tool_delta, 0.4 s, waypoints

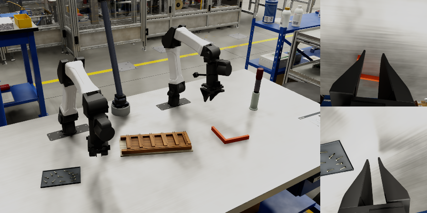R -222 790 1058, -1 100 -1, 98 1 19, 17. L 262 763 1501, 8 98 -17, 91 0 41, 30. Camera 873, 1 48 88, 100 -2 0

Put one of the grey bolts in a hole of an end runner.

R486416501499500504497 L500500500500500499501
